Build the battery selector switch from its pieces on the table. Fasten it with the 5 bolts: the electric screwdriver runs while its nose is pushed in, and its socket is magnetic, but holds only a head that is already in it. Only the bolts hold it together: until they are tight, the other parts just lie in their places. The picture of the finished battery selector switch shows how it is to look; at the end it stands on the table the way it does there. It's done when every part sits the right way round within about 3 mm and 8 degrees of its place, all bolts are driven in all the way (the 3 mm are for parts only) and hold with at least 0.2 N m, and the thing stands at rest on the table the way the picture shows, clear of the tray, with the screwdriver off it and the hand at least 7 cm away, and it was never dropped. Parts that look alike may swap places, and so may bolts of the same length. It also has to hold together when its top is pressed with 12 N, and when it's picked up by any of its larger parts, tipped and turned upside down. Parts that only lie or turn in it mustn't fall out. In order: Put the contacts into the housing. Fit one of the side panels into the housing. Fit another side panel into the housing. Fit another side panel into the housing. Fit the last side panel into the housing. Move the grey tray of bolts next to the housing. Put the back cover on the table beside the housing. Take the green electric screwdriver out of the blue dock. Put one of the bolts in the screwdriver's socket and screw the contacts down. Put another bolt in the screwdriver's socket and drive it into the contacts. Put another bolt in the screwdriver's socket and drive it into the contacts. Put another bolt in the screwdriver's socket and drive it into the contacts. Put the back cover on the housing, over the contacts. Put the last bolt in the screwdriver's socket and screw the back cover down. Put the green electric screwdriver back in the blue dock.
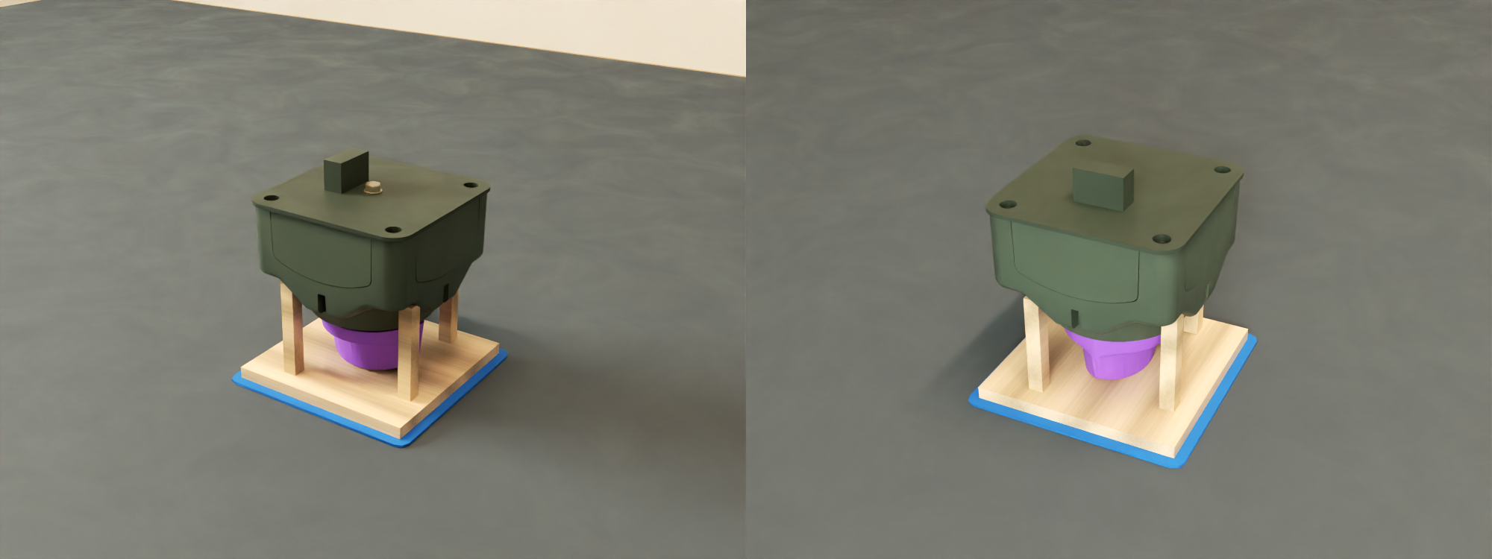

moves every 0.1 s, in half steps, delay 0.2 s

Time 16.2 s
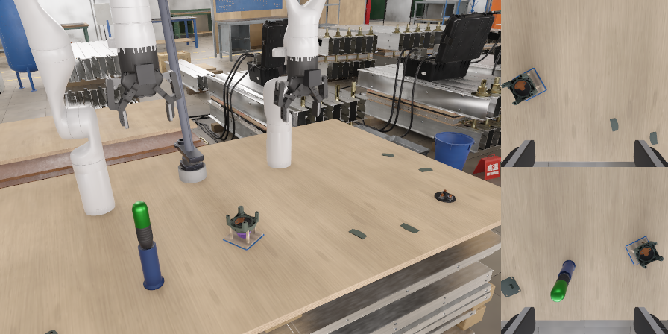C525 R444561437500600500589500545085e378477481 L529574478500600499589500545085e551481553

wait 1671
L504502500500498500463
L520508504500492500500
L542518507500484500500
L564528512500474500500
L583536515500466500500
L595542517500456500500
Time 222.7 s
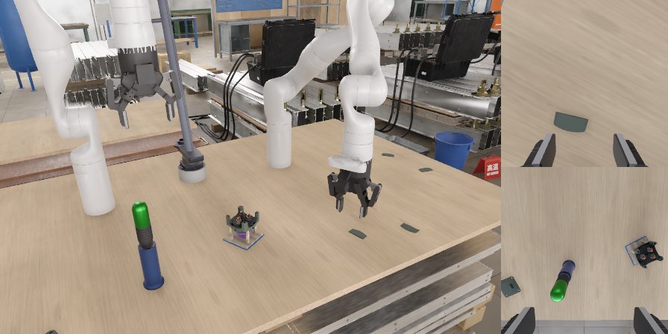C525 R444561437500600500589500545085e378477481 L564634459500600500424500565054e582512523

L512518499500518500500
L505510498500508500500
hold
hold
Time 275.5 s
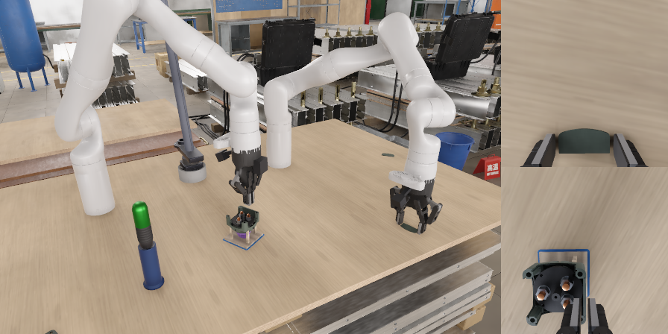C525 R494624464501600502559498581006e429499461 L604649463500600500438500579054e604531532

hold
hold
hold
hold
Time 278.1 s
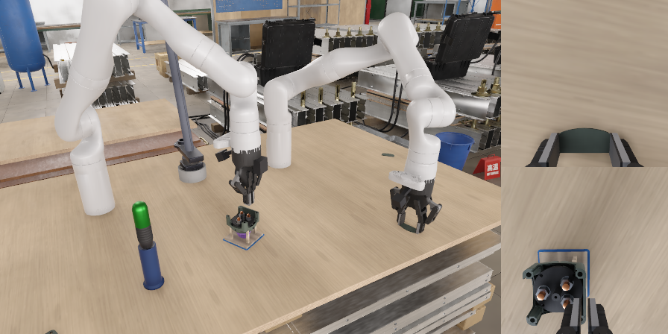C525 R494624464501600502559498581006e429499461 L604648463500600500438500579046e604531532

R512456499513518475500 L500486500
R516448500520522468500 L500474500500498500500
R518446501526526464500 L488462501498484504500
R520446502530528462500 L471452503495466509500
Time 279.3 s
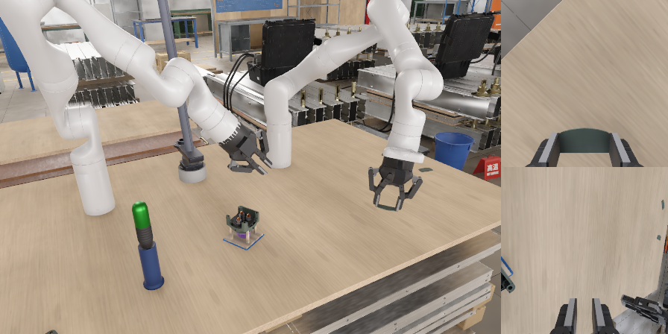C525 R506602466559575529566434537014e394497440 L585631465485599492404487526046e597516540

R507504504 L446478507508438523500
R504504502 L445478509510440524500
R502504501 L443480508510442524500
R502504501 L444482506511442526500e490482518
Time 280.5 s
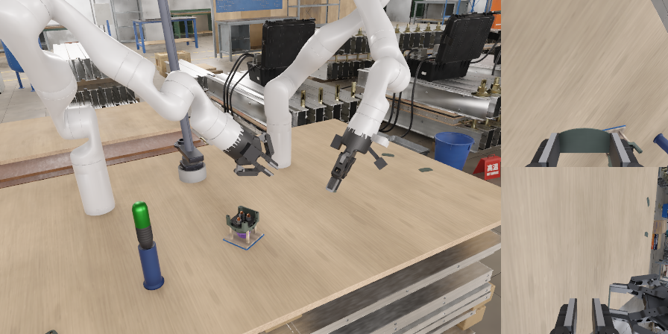C525 R509604468563571532563429532014e395503433 L549619469454586476469459414046e587502549

L435480506526450532500
L430480508526452532500
L430480508524456531500
L437480507521464528500
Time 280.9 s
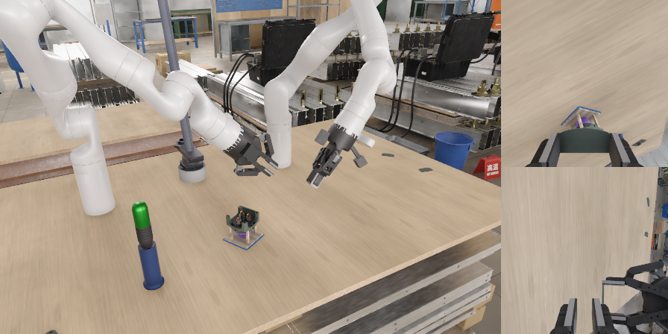C525 R509604468563571532563429532014e395503433 L536615470445579472512474404046e584499550

L449482506518474521500
L459488505513482514500
L473492504507490508500
L483496502
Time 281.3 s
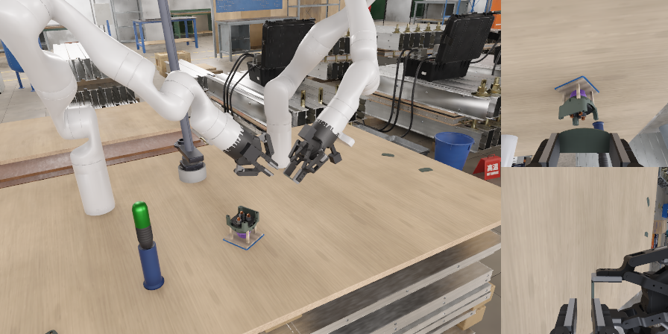C525 R509604468563571532563429532014e395503433 L522611471438572468541495409046e581496550

L492498502
L496500500
L498500499
L496500500
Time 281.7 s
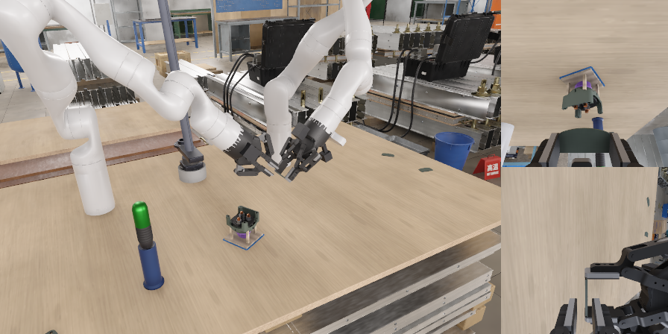C525 R509604468563571532563429532014e395503433 L518610472437571468545499411046e580496550

hold
hold
hold
hold
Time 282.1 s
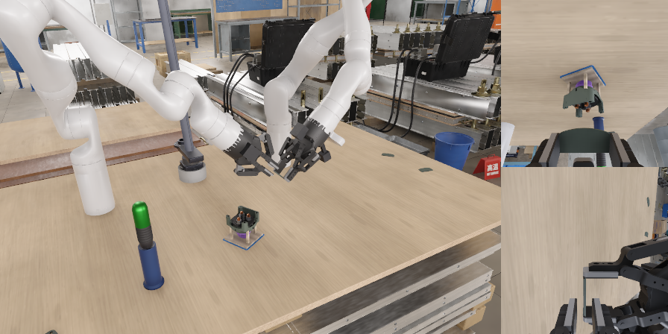C525 R509604468563571532563429532014e395503433 L517610472437571468545499411046e579496550

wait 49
R502502501
R507508504
R512514504
R513516505499502502500
R512512502
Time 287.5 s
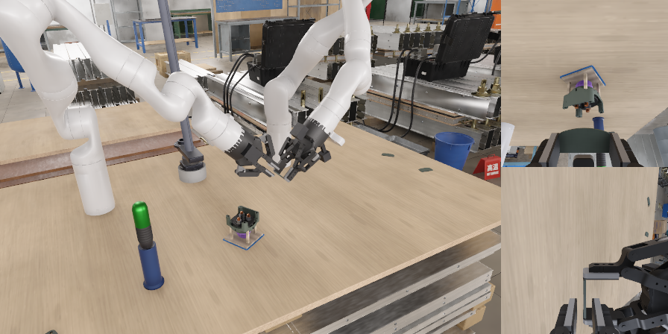C525 R510605468563571532563429532014e396503433 L517610472437571468545499411046e579496550

R509506505
R504506500500500500500
R504504502
R504502502
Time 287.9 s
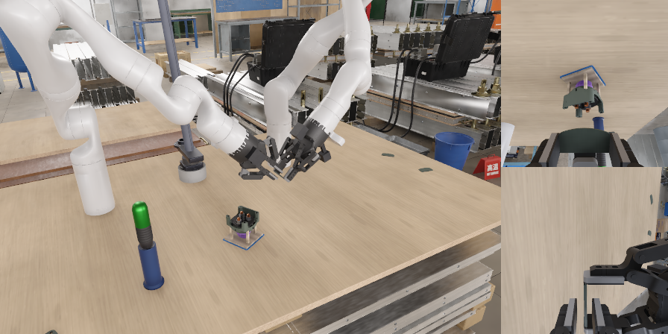C525 R512608469563571531564430532014e400504433 L517610472437571468545499411046e579496550

R504502502
hold
R502502501
R502500501500500500486
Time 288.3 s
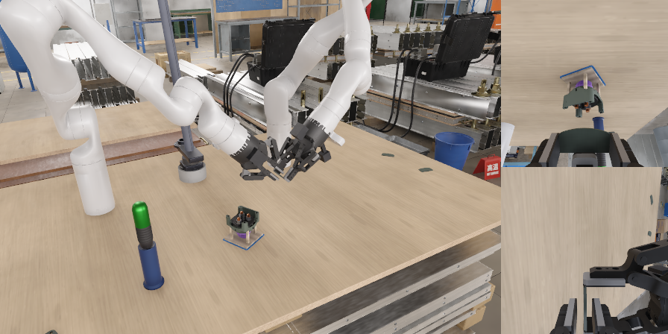C525 R513608469563571531564430532014e400505433 L517610472437571468545499411046e579496550

hold
hold
hold
L500500500500498500515
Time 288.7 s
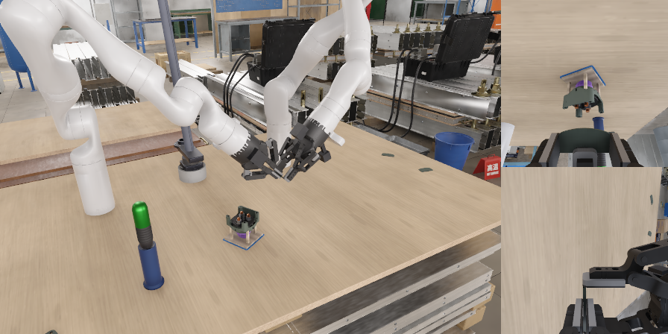C525 R513608469563571531564430532002e401505433 L517610472437571468545499411046e579496550

L500500500500498500514
hold
hold
R500500500
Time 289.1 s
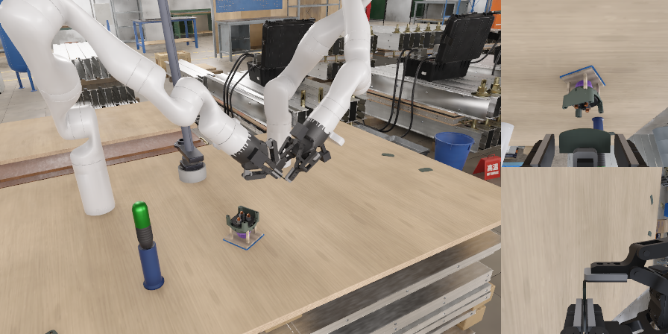C525 R513608469563571531564430532002e401505433 L517610472437571468545499411062e579496550

hold
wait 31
L502498501
R498498499
R495494497 L504496500
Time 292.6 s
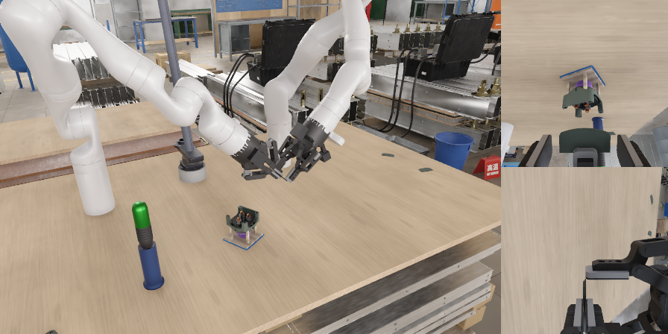C525 R513608469563571531564430532002e401505433 L517610472437571468546500411060e579495550

R491488495 L508492502
R484486491496498503500 L512488504e501498514
R467484482488494509500 L512484507
R452488472478488520500 L521482511502500501494
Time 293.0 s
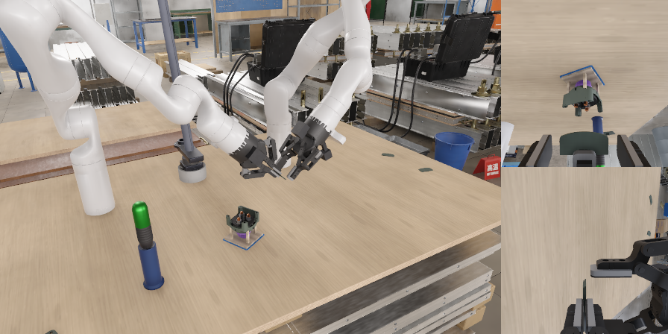C525 R512607469563571531564430532002e399504433 L519609472438571467546499411060e579495551

R442500464470480529500 L543486521505496498500
R439514462467474537500 L564494533510492499500
R440524460466474538500 L579502543514490499500
R445530463465472540500 L590510549518486496500
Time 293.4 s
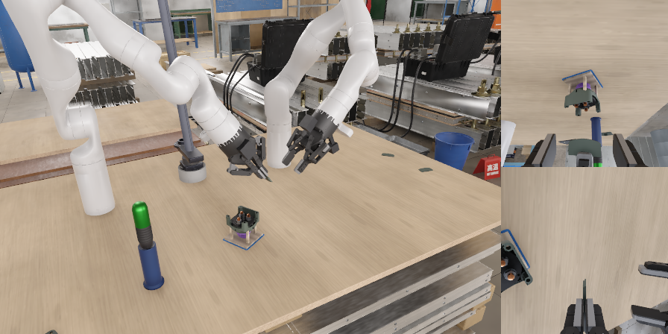C525 R501606463548584524568447550002e397495444 L525606476439572468548501412054e577492556

R446538466466472541500 L592514552519484494500
R450544466469472540500 L593516555522482494500e492492523
R462550473476476537500 L594518558522480494500
R476548482482482529500 L594520558522478494500
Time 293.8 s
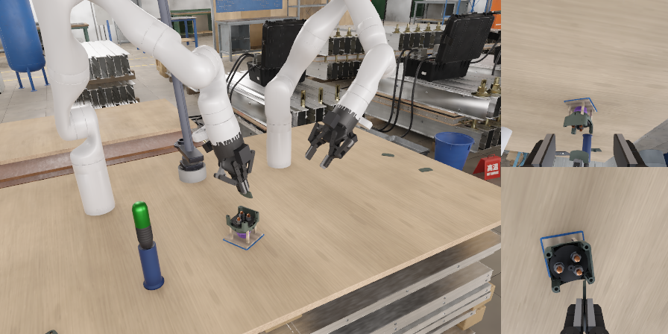C525 R490612455519598510566480572002e406492453 L544607486444578471557510418054e574489562

R487540491488488518500 L594522558523476492500
R493530496493494510500 L595522556524476490500
R500520500 L595522556524476490500
R500512500 L595520556524474490500e504502500
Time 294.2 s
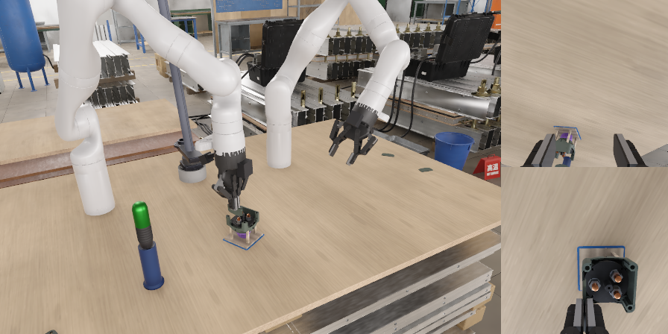C525 R485622451501600499559500581002e420497455 L566612500454585475572519433054e572488566

R499506502 L593520555524472490500
R499504502 L593522555522472489500
R500504500 L591522554520472488500
L591524554520470488500
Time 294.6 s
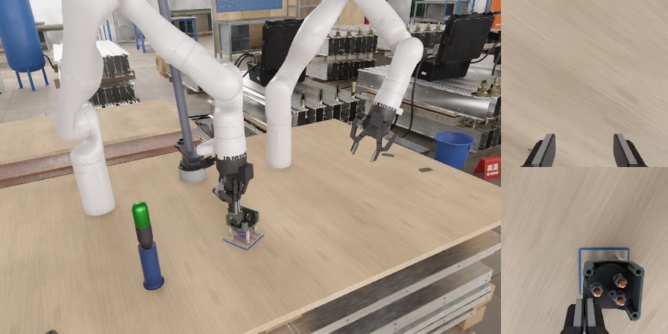C525 R485623452501600499559500581002e421498455 L586616511464592481585523453054e573488566

L591524554518470487500
L591524554518470487500e516510495
L593524555517472486500
L594524553515472485500
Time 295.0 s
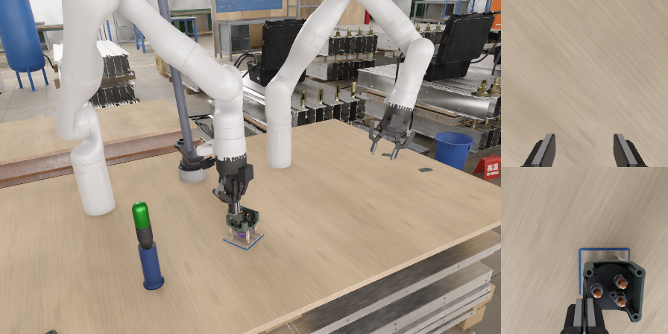C525 R485624451501600499559500581002e421498455 L605621523476596487595520475054e576490565

L593522555515472485500
L593524555512472486500
L593526555511474488500e532524499
L592528557509476487500
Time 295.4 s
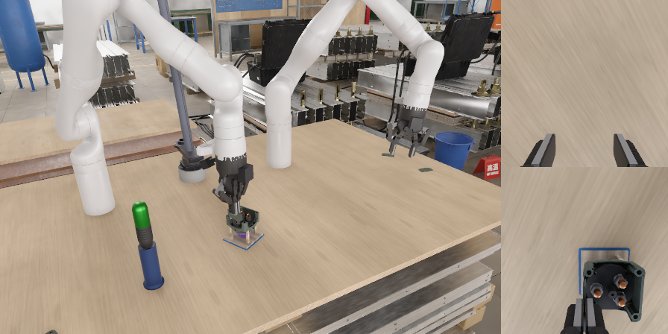C525 R485624451501600499559500581002e421498455 L622625533486599492599514495054e580493563

L590530556509476487500
L587532554508478489500
L573532542506484489500
L557528533505488491500
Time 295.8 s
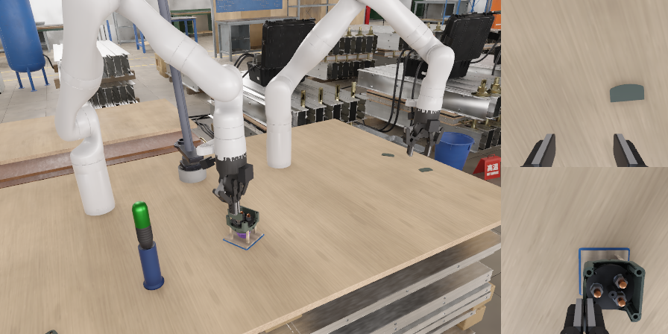C525 R485624451501600499559500581002e421498455 L644632546496600498599504515054e590500563

L537526520503492495500
L522520514502494496500
L509512505
L504502502
